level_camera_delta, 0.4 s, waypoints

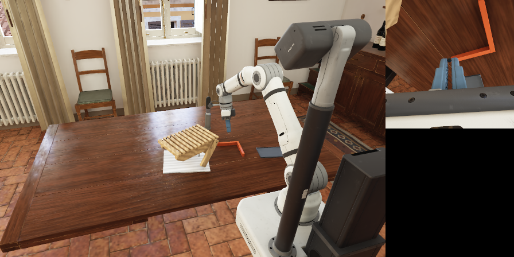R 198 723 1225, 15 97 -21, 23 18 96, 6. Base. Camera 874, 0 50 86, 100 0 0

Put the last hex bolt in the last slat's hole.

R428467503505542528494 B500500500
